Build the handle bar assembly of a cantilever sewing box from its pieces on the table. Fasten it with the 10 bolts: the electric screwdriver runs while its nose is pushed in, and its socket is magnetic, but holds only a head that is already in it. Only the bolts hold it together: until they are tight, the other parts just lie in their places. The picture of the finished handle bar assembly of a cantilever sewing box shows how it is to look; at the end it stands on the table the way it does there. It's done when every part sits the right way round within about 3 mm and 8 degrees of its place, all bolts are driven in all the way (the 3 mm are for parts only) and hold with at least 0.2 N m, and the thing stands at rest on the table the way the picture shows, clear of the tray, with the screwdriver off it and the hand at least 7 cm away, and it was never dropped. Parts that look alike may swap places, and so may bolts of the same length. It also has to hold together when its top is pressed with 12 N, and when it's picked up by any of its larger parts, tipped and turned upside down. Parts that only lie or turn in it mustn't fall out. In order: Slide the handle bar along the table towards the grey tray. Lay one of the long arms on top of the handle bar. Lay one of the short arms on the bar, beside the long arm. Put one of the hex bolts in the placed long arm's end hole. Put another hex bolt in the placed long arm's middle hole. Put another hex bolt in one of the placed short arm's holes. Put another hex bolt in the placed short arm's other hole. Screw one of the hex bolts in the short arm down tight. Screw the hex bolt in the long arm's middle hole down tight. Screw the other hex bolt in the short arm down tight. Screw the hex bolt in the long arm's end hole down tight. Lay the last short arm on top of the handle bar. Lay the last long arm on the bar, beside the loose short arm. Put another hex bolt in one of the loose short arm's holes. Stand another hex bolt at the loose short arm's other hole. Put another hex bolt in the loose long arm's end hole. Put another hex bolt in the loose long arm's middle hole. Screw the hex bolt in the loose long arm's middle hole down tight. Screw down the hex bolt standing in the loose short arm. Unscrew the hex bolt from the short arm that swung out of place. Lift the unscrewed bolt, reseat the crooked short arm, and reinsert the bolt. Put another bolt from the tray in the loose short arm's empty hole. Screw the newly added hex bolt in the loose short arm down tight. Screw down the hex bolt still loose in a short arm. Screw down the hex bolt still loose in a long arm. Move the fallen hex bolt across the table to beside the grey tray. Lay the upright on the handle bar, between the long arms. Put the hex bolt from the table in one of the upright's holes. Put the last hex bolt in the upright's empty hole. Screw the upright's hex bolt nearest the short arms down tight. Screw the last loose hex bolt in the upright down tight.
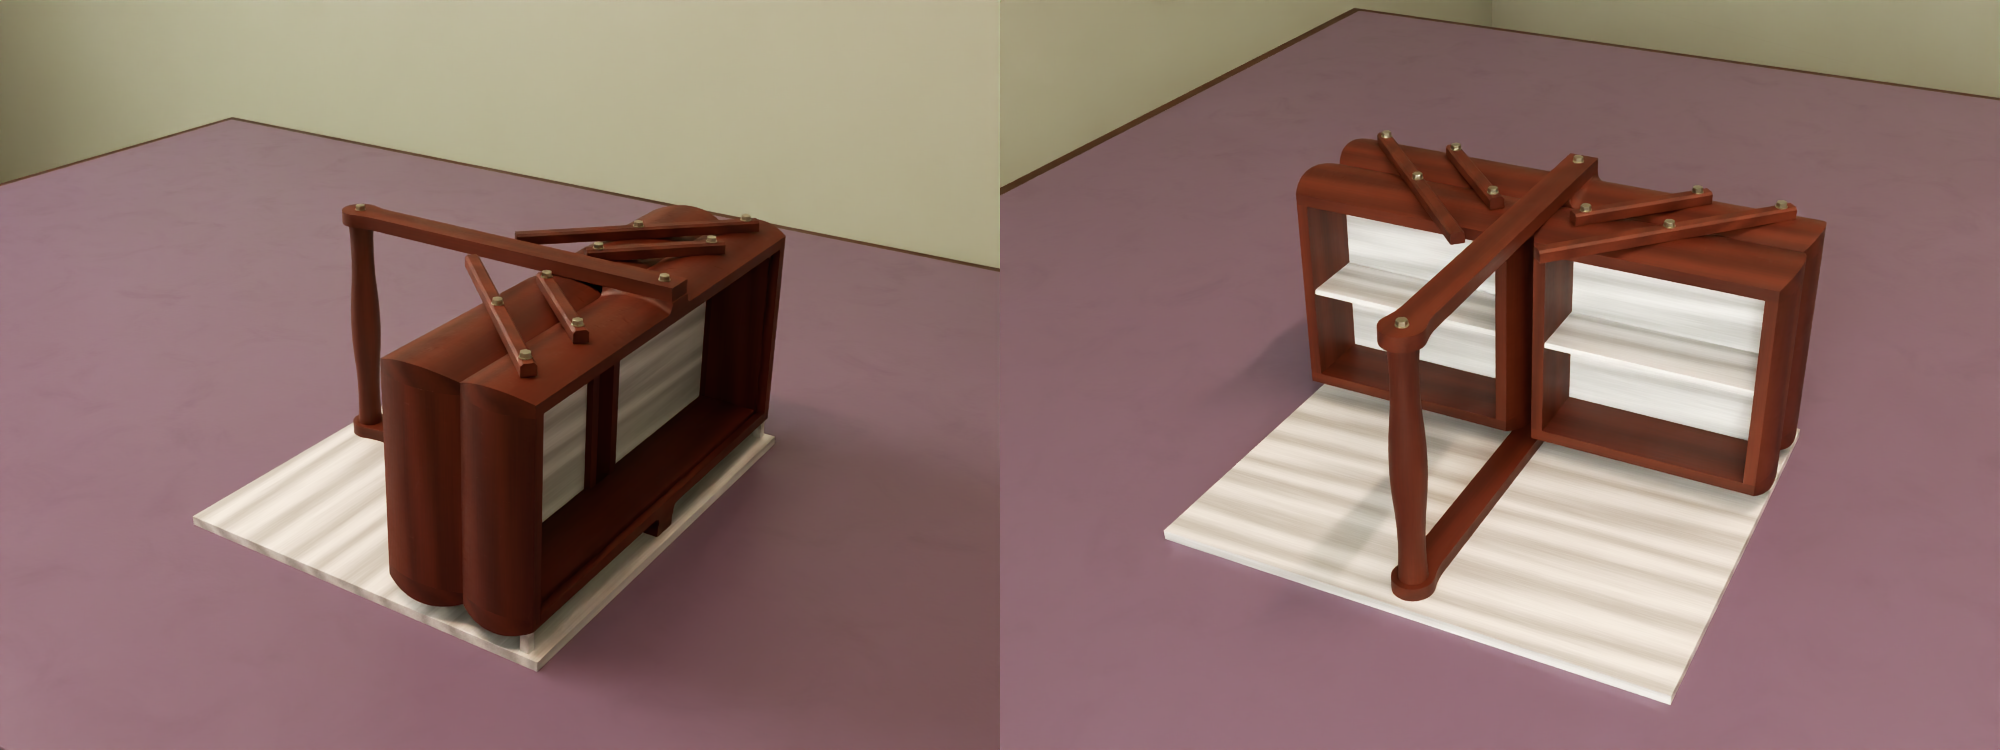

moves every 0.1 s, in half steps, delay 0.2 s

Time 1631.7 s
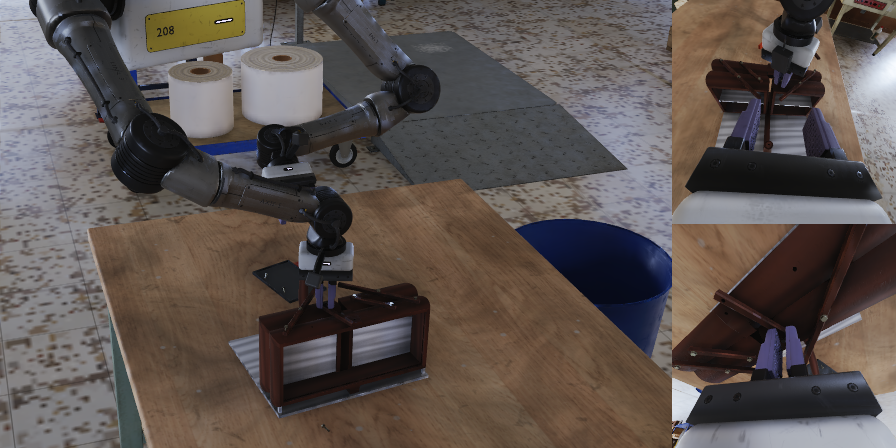C527 R502749656497600499406497467009e434665635 L491723693534537414407499463054e546687772

R501500498500382500500
R500500500500382500491
R500500500500382500500
R500500500500386500500e515480498
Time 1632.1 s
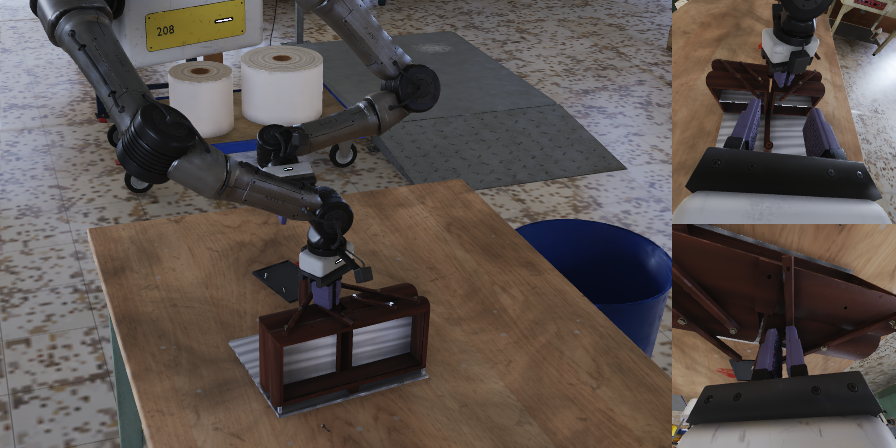C527 R503749654498600497456496410009e437660634 L491723693534537414407499463054e546687772

R500500500500426500500
R500500500500472500500
hold
hold
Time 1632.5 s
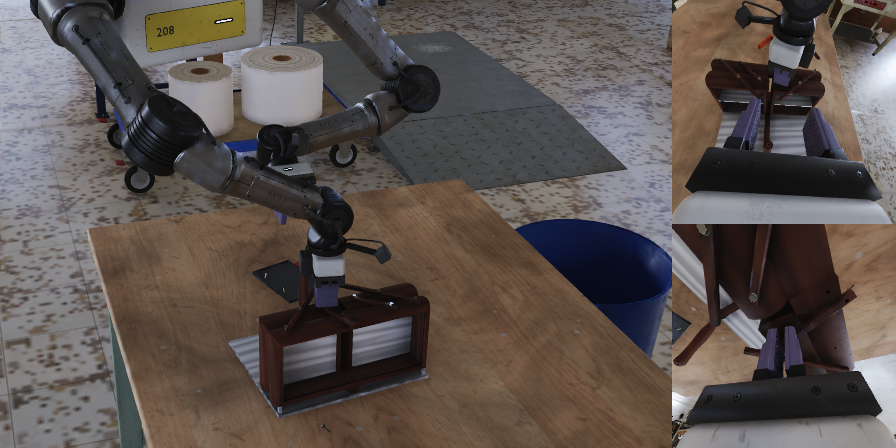C527 R504749653501600496521496402005e439658634 L491723693534537414407499463054e546687772

hold
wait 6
R499502502500526500500
R499502502500574500500
R500502503500608500500
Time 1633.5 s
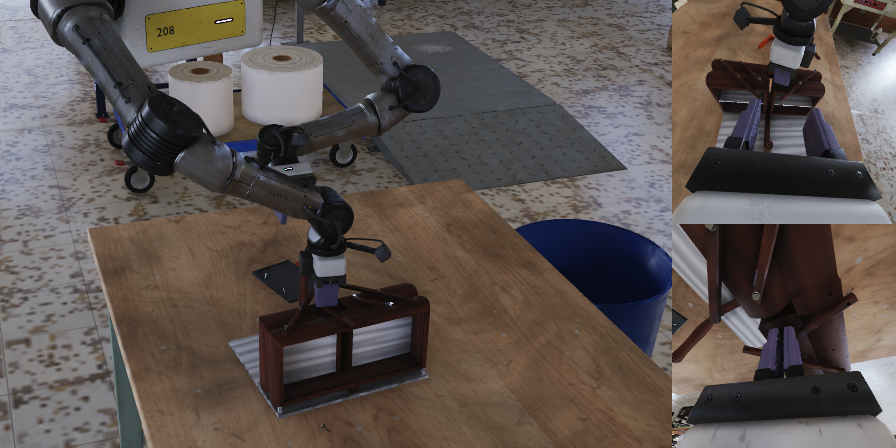C527 R504749653500600496514496401005e438658634 L491723693534537414407499463054e546687772

R500502503500618500500e492516503
R500502503502618501500
R500502503503618500500
R500502503501618498500
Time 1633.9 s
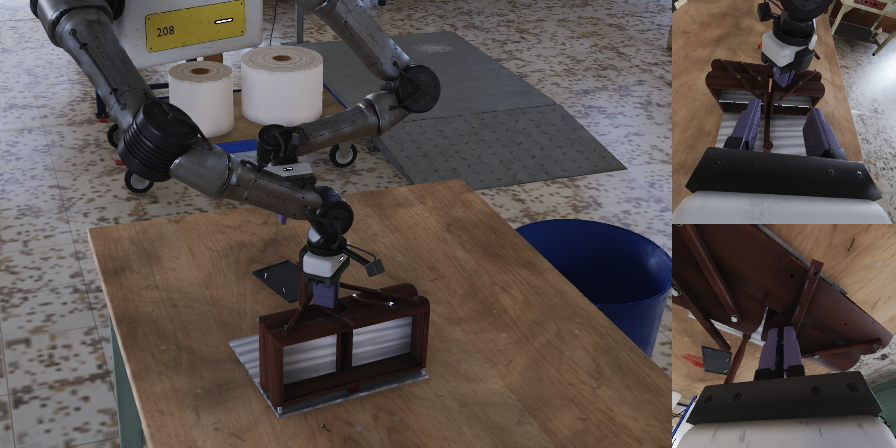C527 R503749654498600496444496417005e436662634 L491723693534537414407499463054e546687772

R500502503500618500500e489518506
R500502503502618501500
R502502504503618500500
R502502504501620498500
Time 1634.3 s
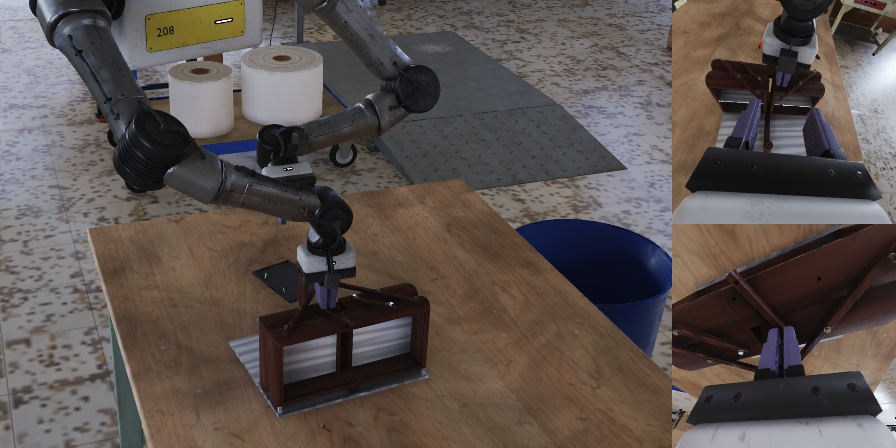C527 R503749656496600500400496502005e433666635 L491723693534537414407499463054e546687772

R503502503501620498500e488522508
R503500503501618498500
R503502503501618498500
R503502503501620498500
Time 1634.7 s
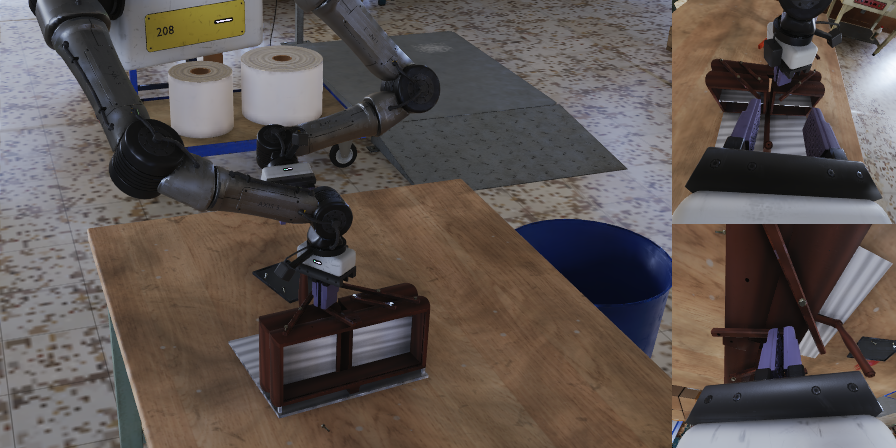C527 R504749657497600503431496572005e431671637 L491723693534537414407499463054e546687772

R503502503501620498500e490524515
R504500501501618498500
R503500500500618500500
R503500500498618499500
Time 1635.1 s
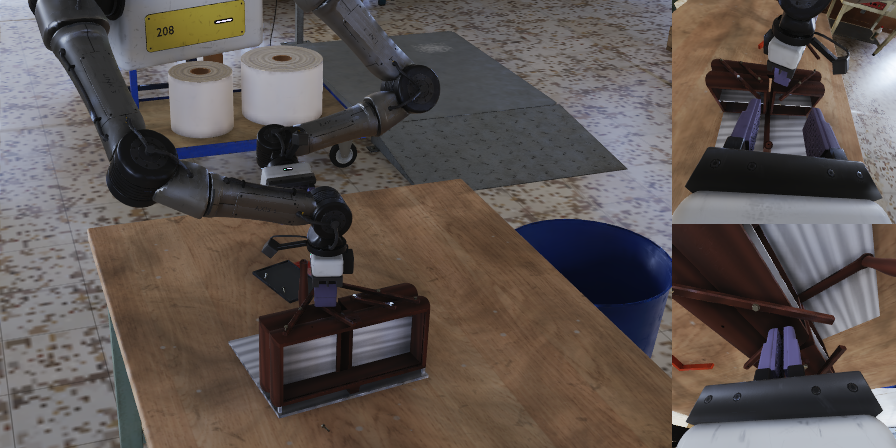C527 R505749657501600504524496597005e428676640 L491723693534537414407499463054e546687772

R504500498498618499500
R501500498500620497500e490526520
R501502498501620498500
R501502498500618500500
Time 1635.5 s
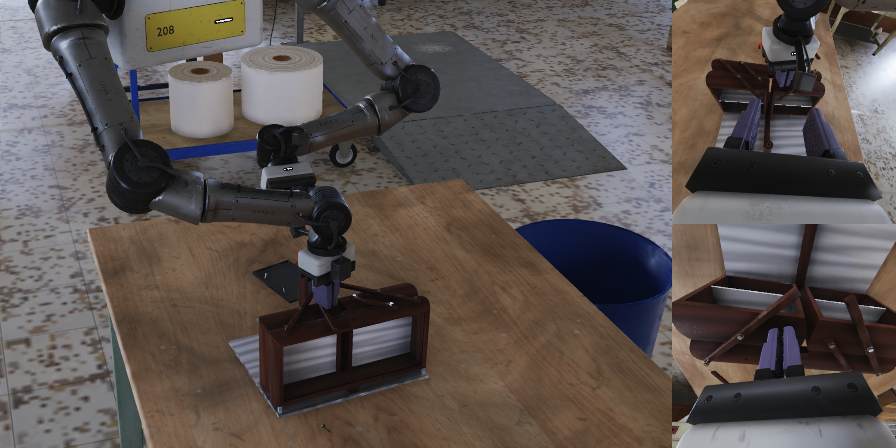C527 R506749655504600501591496542004e425683645 L491723693534537414407499463054e546687772

R501502498500618500500
R501502498498618499500e493526529
R501502498498618499500
R501502498500618500500
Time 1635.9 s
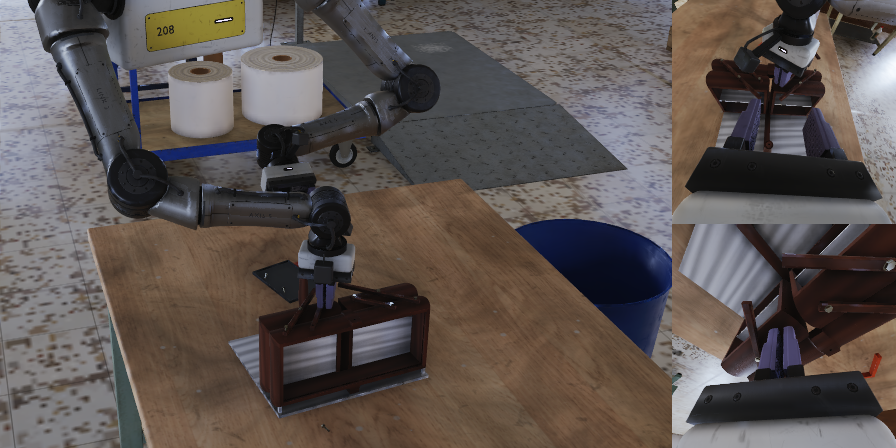C527 R505749654503600498590496456004e424689652 L491723693534537414407499463054e546687772

R501500498500620500500
R500500500500566500514
R500500500498470499505
R500498500498404499500
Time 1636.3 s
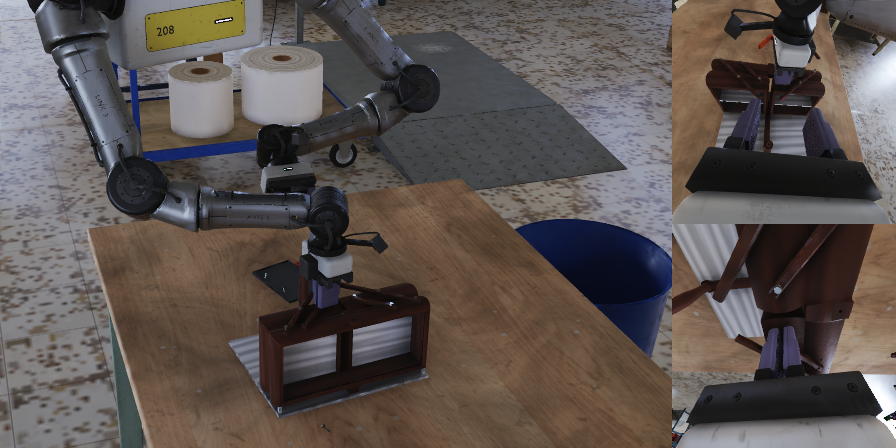C527 R504749653501600497536496407004e423694659 L491723693534537414407499463054e546687772

R500498500500384500500
R501500498502380501500e506472460
R501500498500380500500
R500498500500382500500
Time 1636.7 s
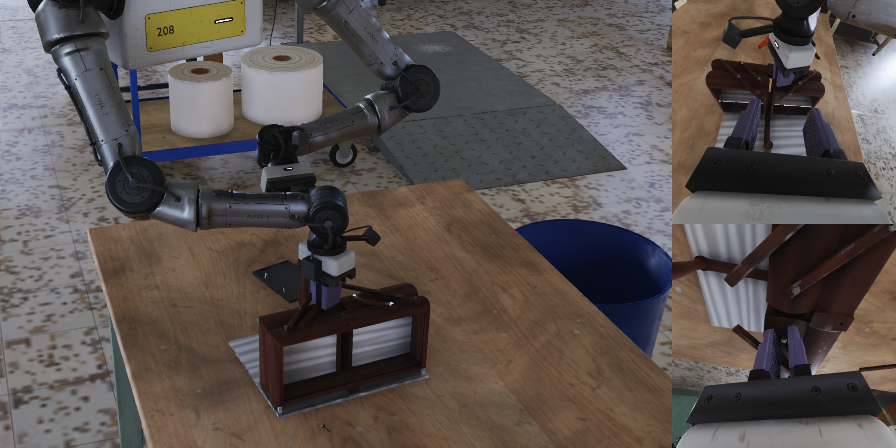C527 R505749653504600497587496450017e424689652 L491723693534537414407499463054e546687772

R499500502502382501500e508468470
R500500503502382501500
R500500500500382500500
R500500500500382500500
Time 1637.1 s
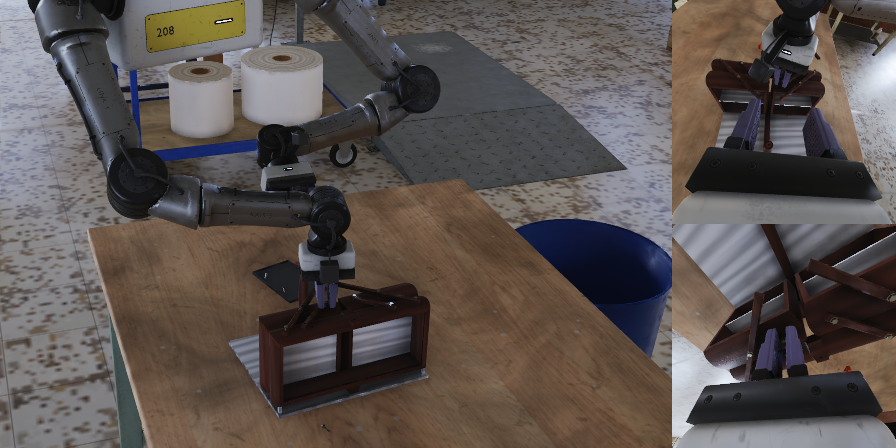C527 R506749655504600501593496537009e425683646 L491723693534537414407499463054e546687772

R500500500500382500500e513468474
R501500498500382500500
R500498497502382501500
R500500500502382501500
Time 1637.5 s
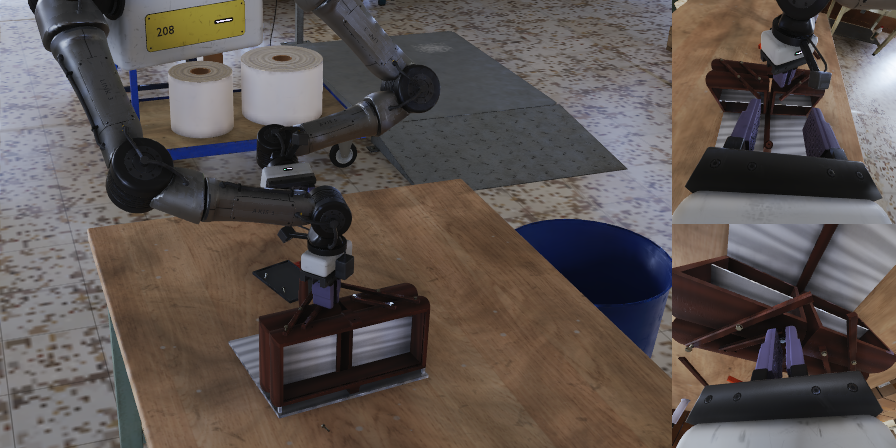C527 R506749657502600503530496595009e428677640 L491723693534537414407499463054e546687772

R500500500500382500500
R500500500500380500500e513470485
R500500500500380500500
R500498500500382500500
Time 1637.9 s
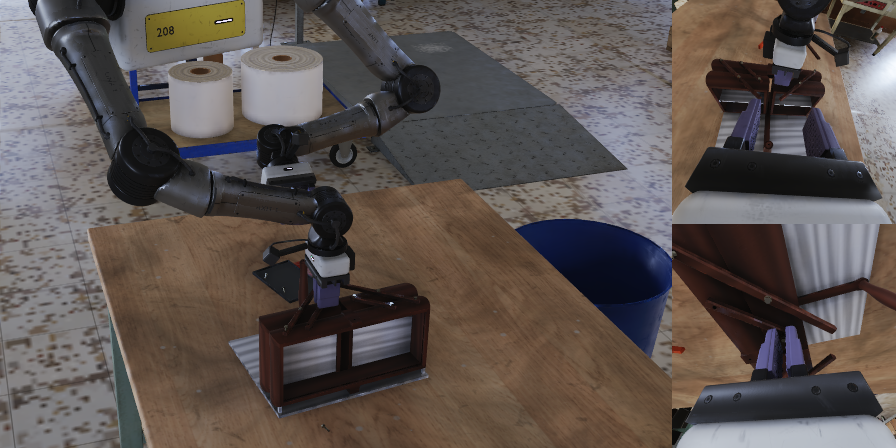C527 R504749657498600504445496583009e430671637 L491723693534537414407499463054e546687772

R499500502500382500500
R500500500500382500500
R500500500500382500500e517474493
R500498500500380500500
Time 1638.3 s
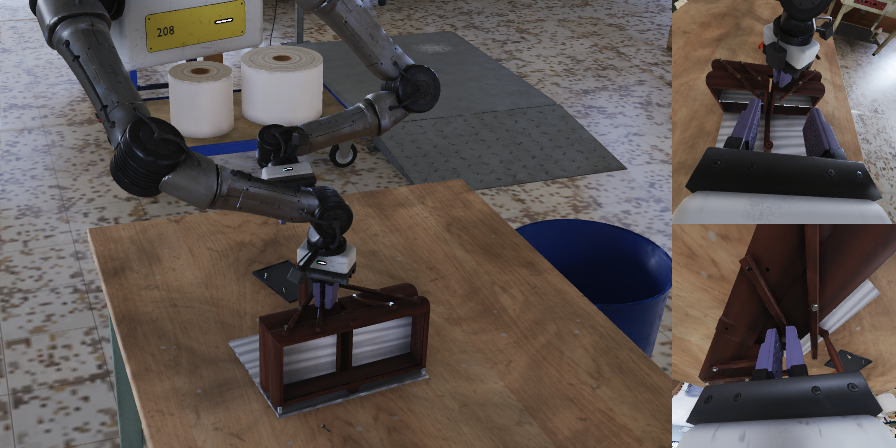C527 R503749656496600500400496498009e433667635 L491723693534537414407499463054e546687772

R500500500500380500500
R502500501500382500500
R500500500500382500500
R501500498500382500491e514478496
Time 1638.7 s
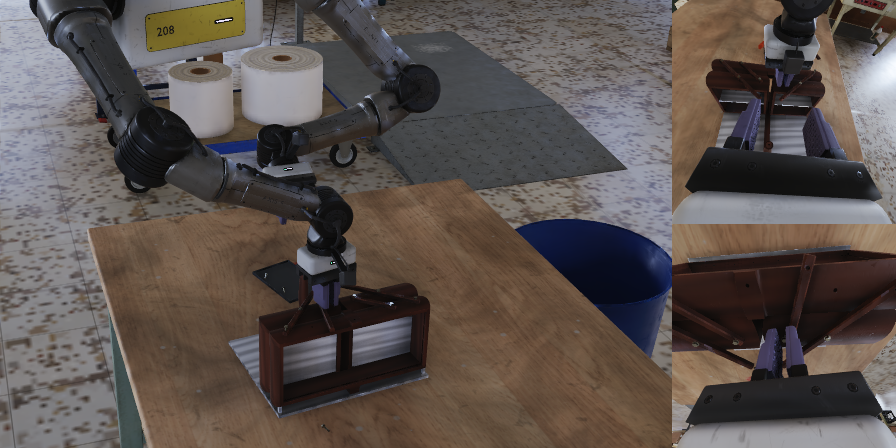C527 R503749655497600498431496428009e436662634 L491723693534537414407499463054e546687772

R498500499500382500500
R500498500500408500500
R499500502500454500500
hold
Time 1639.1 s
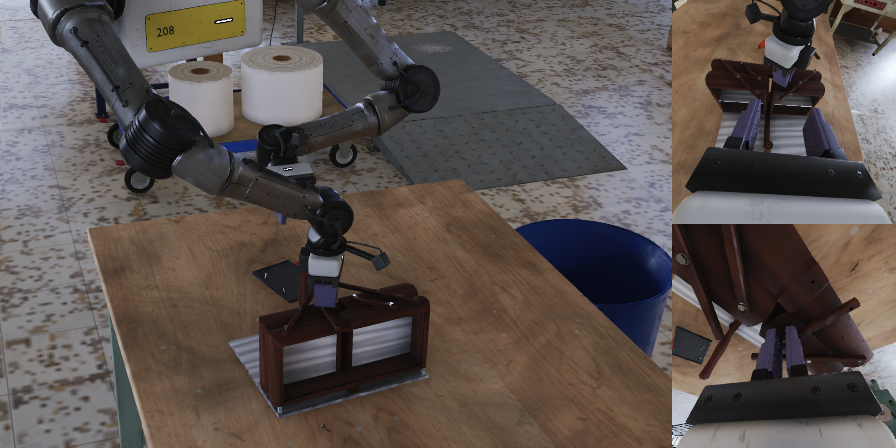C527 R504749653500600496510496401009e438658634 L491723693534537414407499463054e546687772

hold
hold
hold
hold
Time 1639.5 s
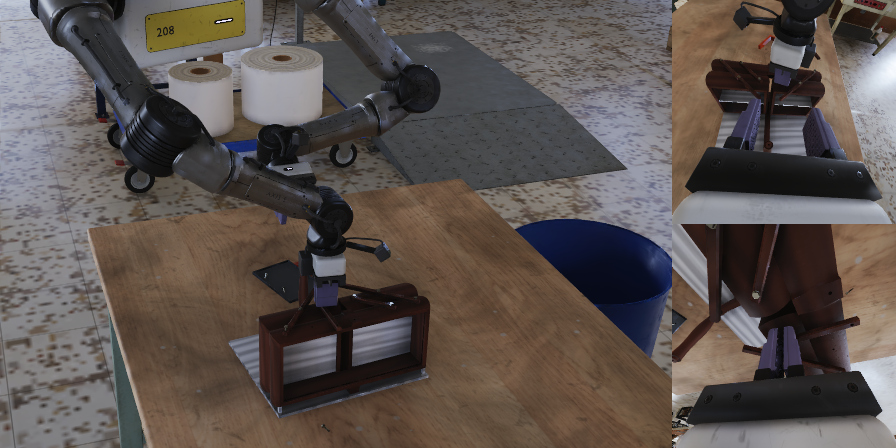C527 R504749653501600496521496402005e438658634 L491723693534537414407499463054e546687772

hold
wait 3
R500500500500506500500
R500502500500546500500
R500502500500592500500e495512503
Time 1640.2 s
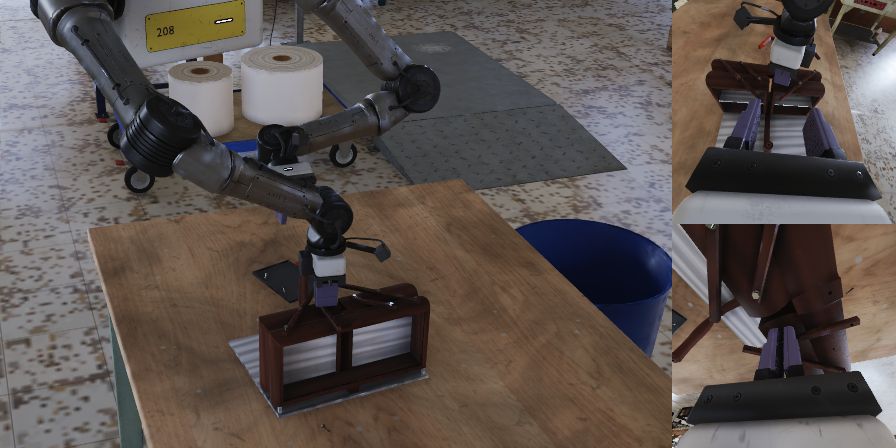C527 R504749653501600496519496402005e438658634 L491723693534537414407499463054e546687772

R500502500500614500500
R500502500500618500500
R499502502500618500500e489518504
R499502502500620500500
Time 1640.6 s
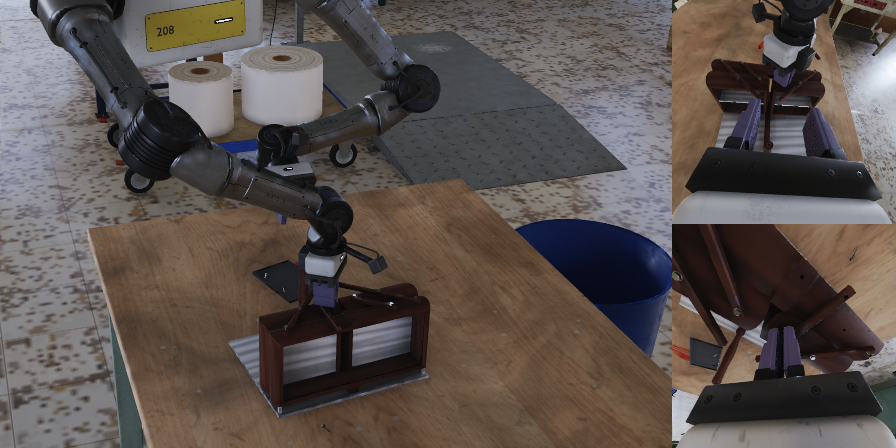C527 R503749654498600496455496411005e436662634 L491723693534537414407499463054e546687772

R499502502501620498500
R499502502501618498500
R502502501502618501500e492520506
R502502501502620501500
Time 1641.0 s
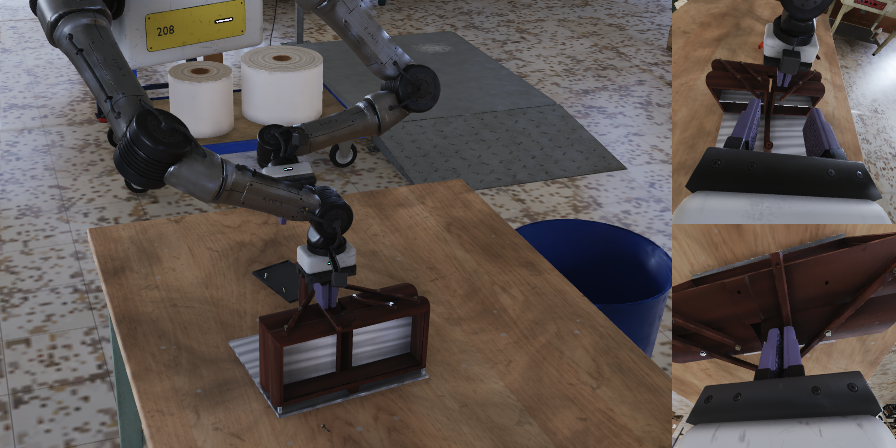C527 R502749656497600499402497479005e433666635 L491723693534537414407499463054e546687772

R502502501500620500500
R500502500500620500500
R500502500501618498500e488522511
R502502501500620500500
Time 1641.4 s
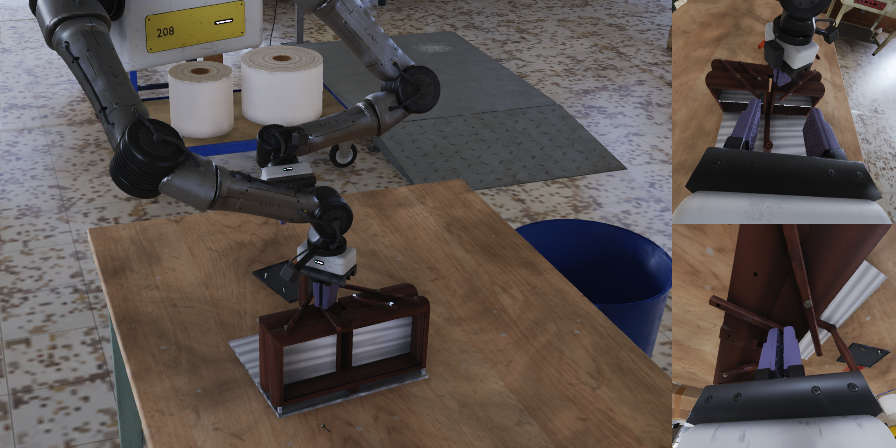C527 R504749657497600503423496564005e430671637 L491723693534537414407499463054e546688772

R502502501500620500500
R502502501500620500500
R500500500500618500500e487526515
R500500500500618500500
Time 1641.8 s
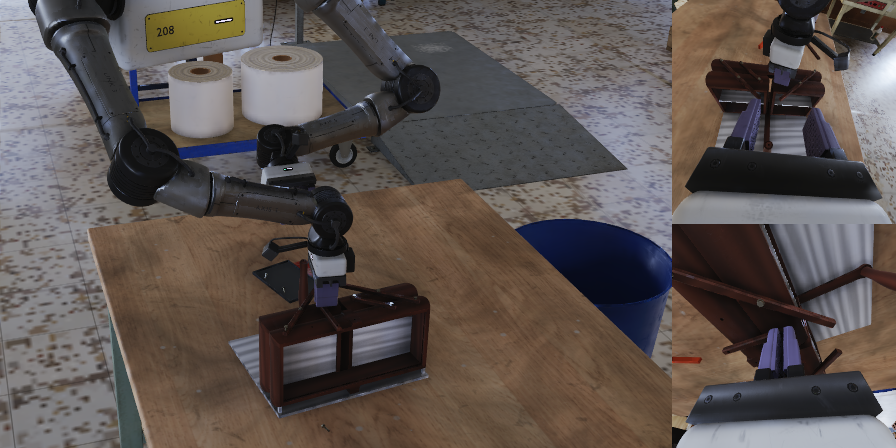C527 R505749657501600504502496600004e428677640 L491723693534537414407499463054e546687772

R500500503500620500500
R500500503500620500500e490526523
R500500503500618500500
R500502503500618500500
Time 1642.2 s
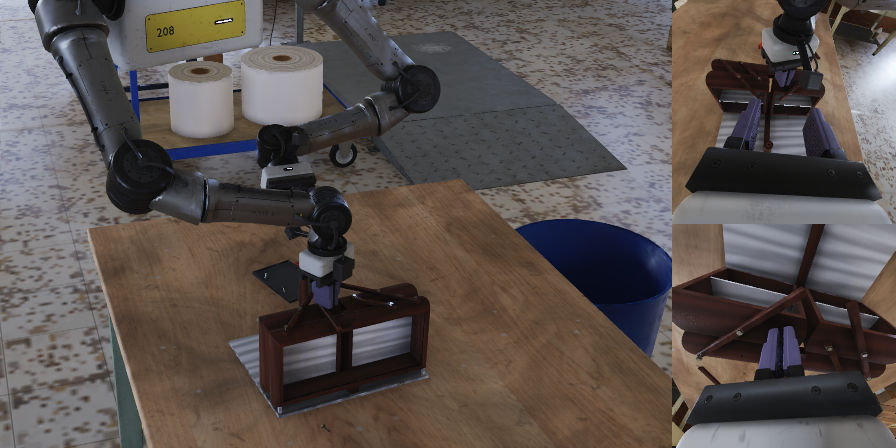C527 R506749655504600502585496552004e425683645 L491723693534537414407499463054e546687772

R502502501500620500500
R502502501501620498500e493526529
R502502501500620500500
R502502501500608500514
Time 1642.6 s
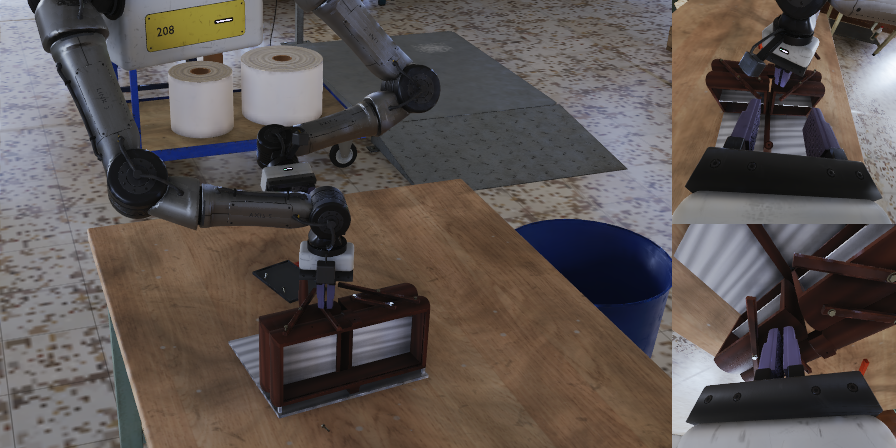C527 R506749653504600498594496465004e424689651 L491723693534537414407499463054e546687772

R502500501498528499505
R502500501498436499500e501486477
R502500501500390500500
R502500501500380500500
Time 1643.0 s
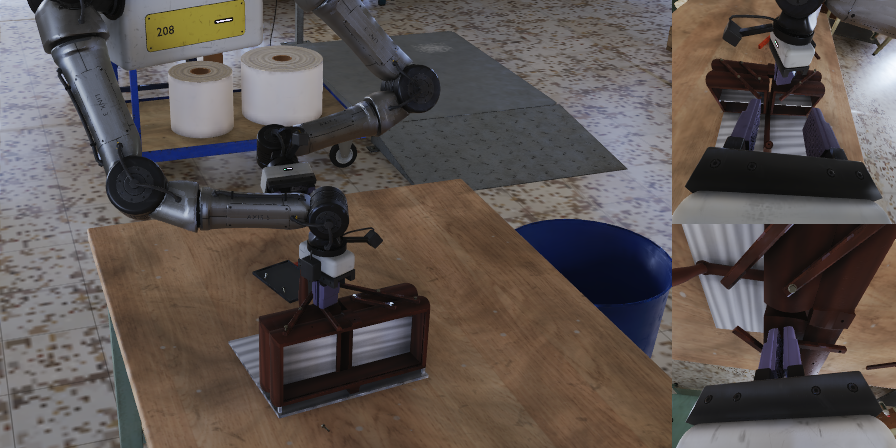C527 R505749653503600497584496446007e423690653 L491723693534537414407499463054e546687772

R500500500501380498500e508468467
R500500497500380500500
R500500497500382500500
R502500501502382501500
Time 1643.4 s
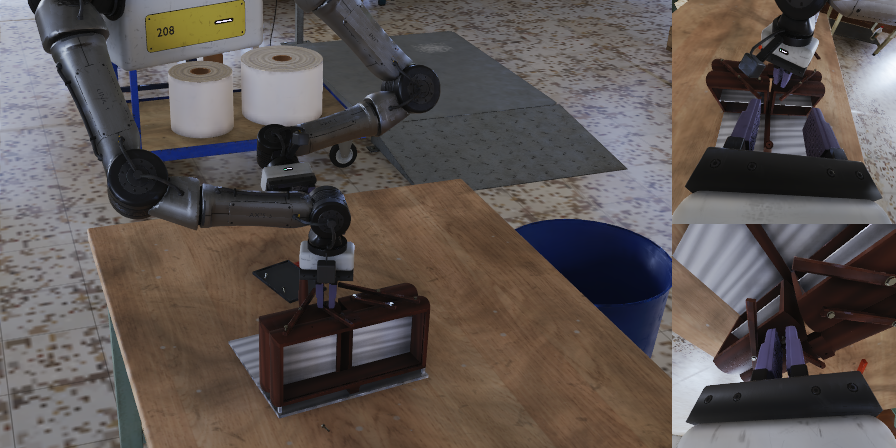C527 R506749655505600500594496533009e425684646 L491723693534537414407499463054e546687772

R500500500502382501500e513470474
R498500499500380500500
R498500499500380500500
R500500500500382500500
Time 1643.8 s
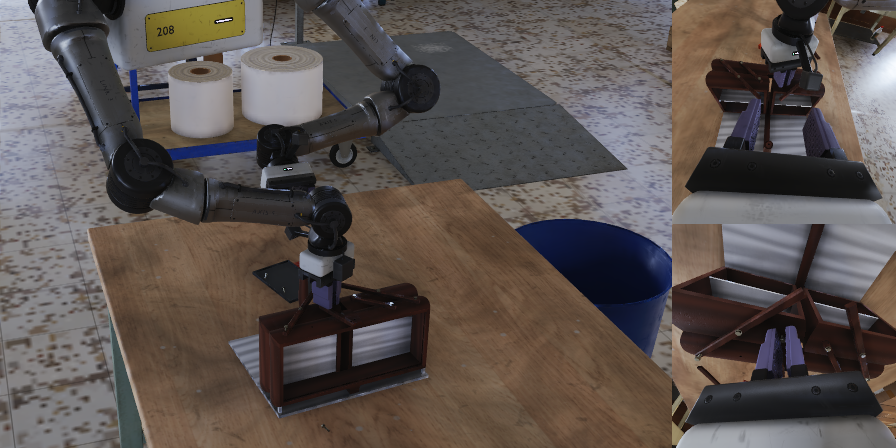C527 R506749656503600503544496590009e427678641 L491723693534537414407499463054e546688772

R502498501500382500500e515470483
R500498500500380500500
R500500500500380500500
R500500500502382501500
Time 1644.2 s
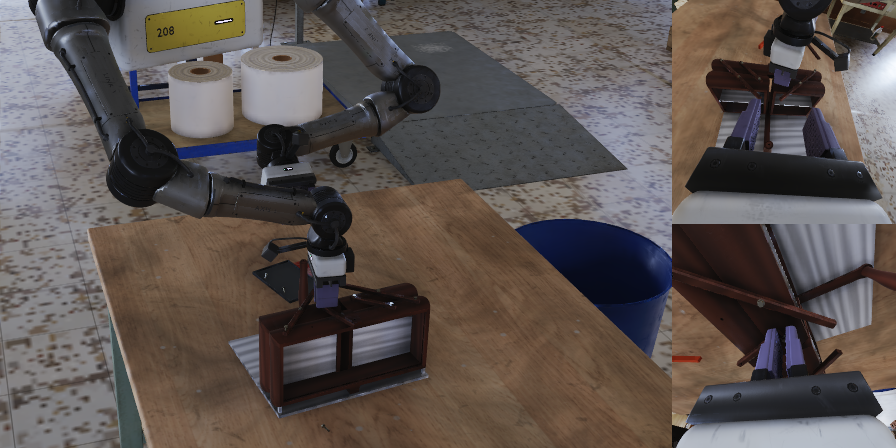C527 R505749657499600504457496590009e430672637 L491723693534537414407499463054e546687772

R500500500500380500500e516472490
R500500500500380500500
R500498500500380500500
R500500503500382500500
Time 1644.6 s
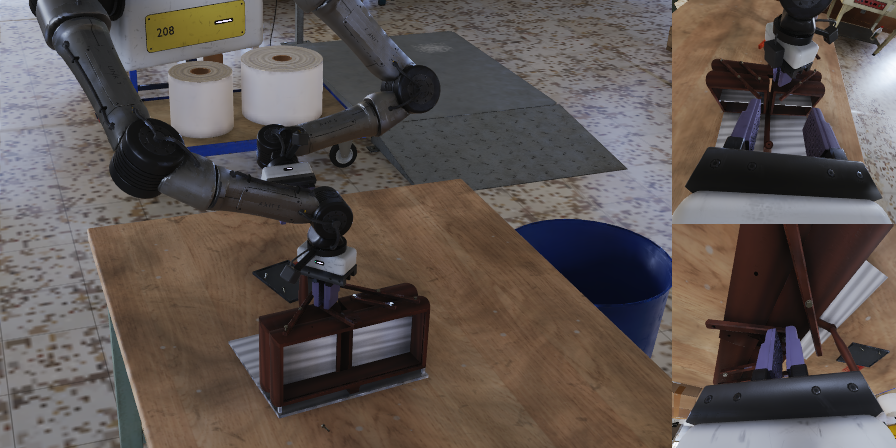C527 R503749656497600502403496523009e433667635 L491723693534537414407499463054e546687772

R502500501500382500500
R502498501500382500500e515476495
R500500500500380500500
R500500500500380500491
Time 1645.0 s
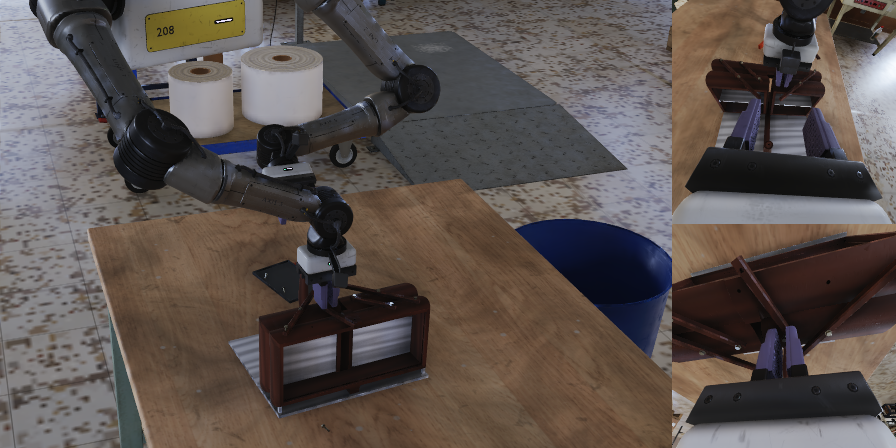C527 R503749655497600498421496439009e436662634 L491723693534537414407499463054e546687772

R500500500500380500500
R500500500500386500500e513480498
R500500500500426500500
R500500503500472500500
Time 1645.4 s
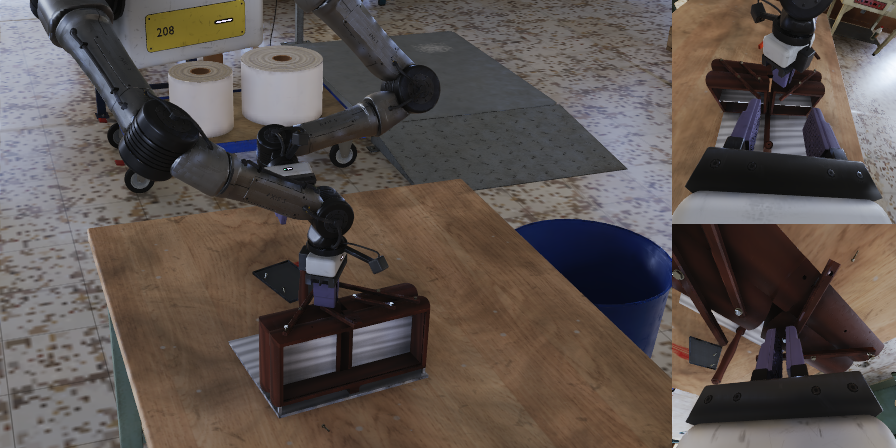C527 R504749653500600496508496400005e438658634 L491723693534537414407499463054e546687772

hold
hold
hold
hold
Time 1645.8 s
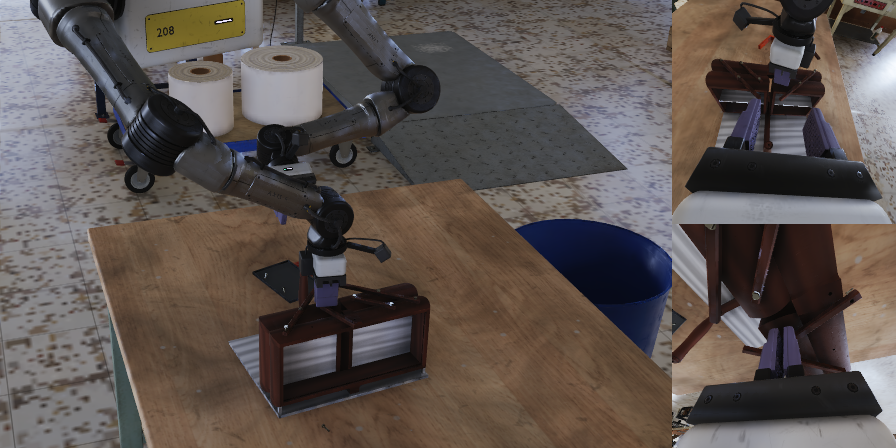C527 R504749653501600495521495402004e439658634 L491723693534537414407499463054e546687772

hold
hold
hold
hold
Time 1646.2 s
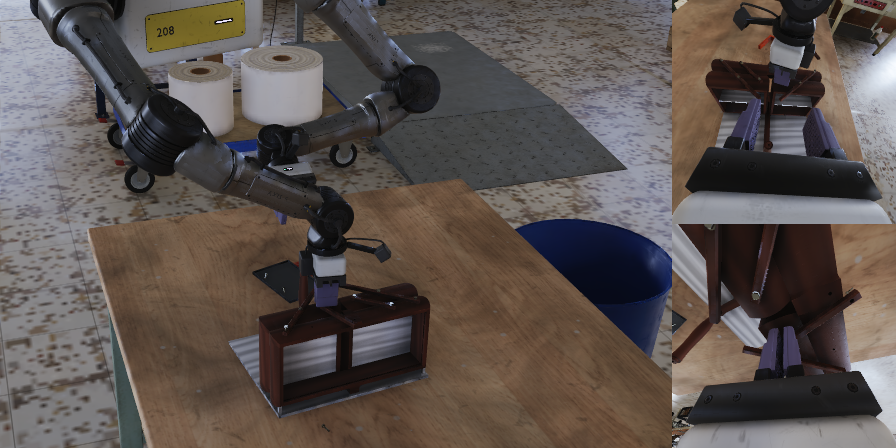C527 R504749653501600495521495402004e439658634 L491723693534537414407499463054e546687772

hold
R502500501500514500500
R502500501501558498500
R502502501501600498500
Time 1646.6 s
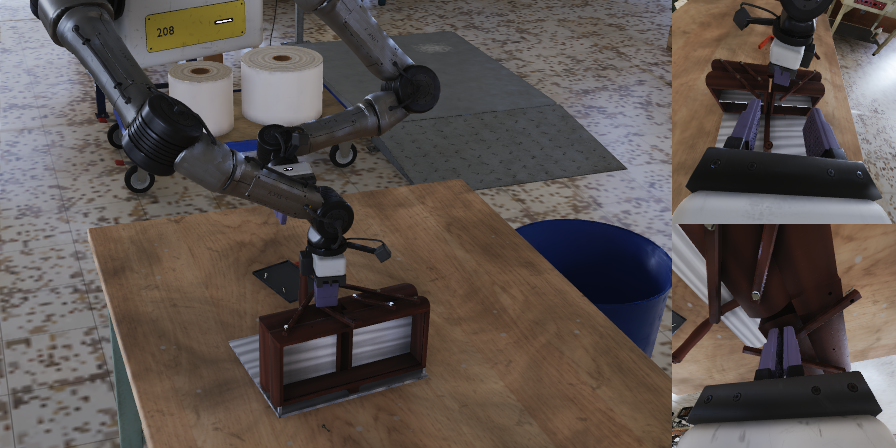C527 R504749653500600495520495402004e439658634 L491723693534537414407499463054e546687772

R502502501500616500500e490516502
R502502501500618500500
R502502501501618498500
R502502501501620498500e488518505
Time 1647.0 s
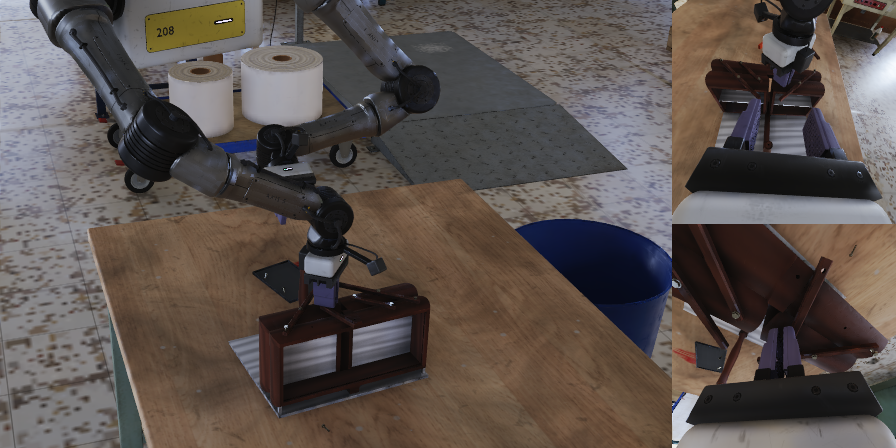C527 R503749654497600497441496419004e436661634 L491723693534537414407499463054e546688772

R502502501500620500500
R502502501500620500500
R500500503501620498500
R500500503501620498500e486522507
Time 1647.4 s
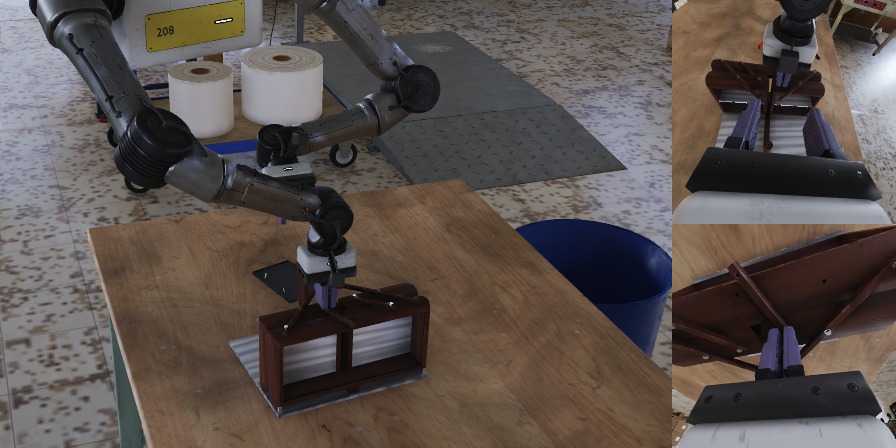C527 R503749656496600500400496495004e434666635 L491723693534537414407499463054e546687772

R502500501500618500500
R502500501500618500500
R503500503501620498500
R503500503501620498500e488524511
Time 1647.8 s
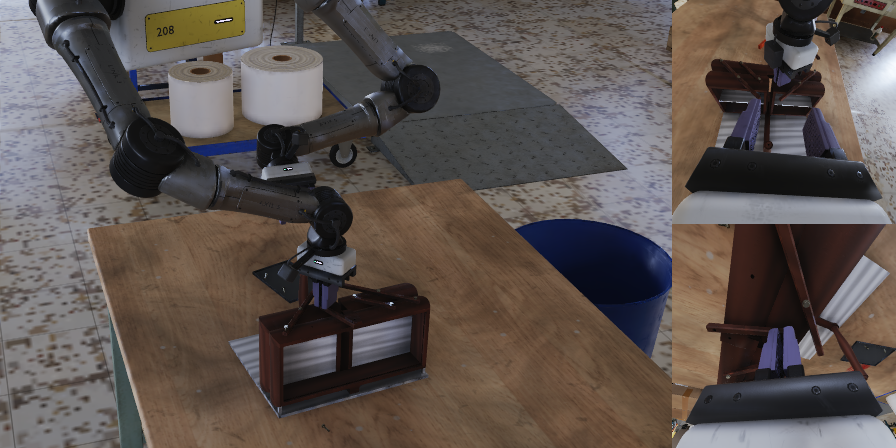C527 R504749657497600503425496566004e431671637 L491723693534537414407499463054e546687772

R503500500501620498500
R503500500501618498500
R503500500500620497500
R503500500498620499500e490526518
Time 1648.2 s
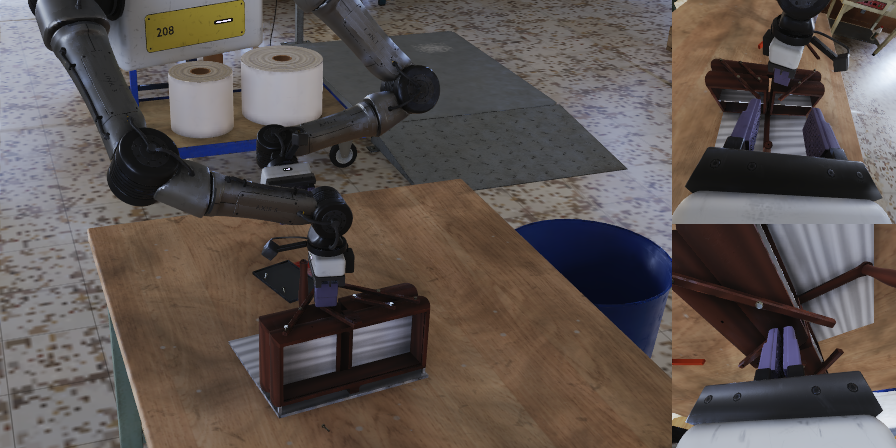C527 R505749657500600504505496600004e428677640 L491723693534537414407499463054e546687772

R503500500500620500500
R503500500501618498500
R503500500501620498500
R501500498500620500500e492524525
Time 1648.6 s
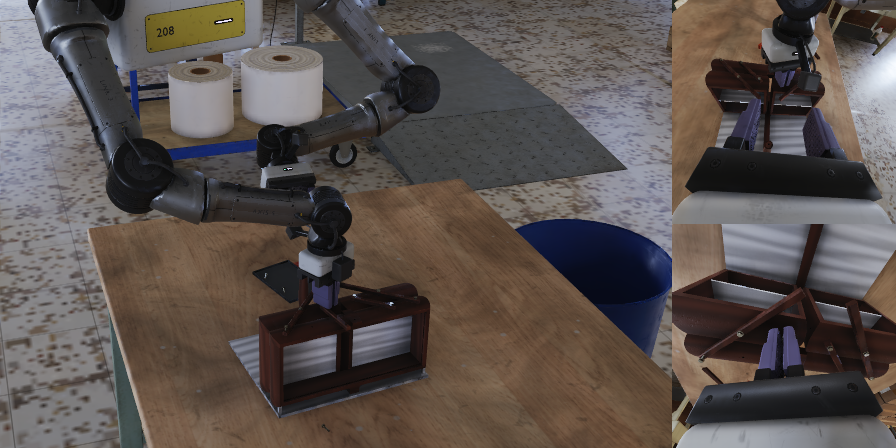C527 R506749655504600502587496550004e426683645 L491723693534537414407499463054e546687772

R501500498500618500500
R501500498498618499500
R500500500498618499500
R500500500500618500500e495526533
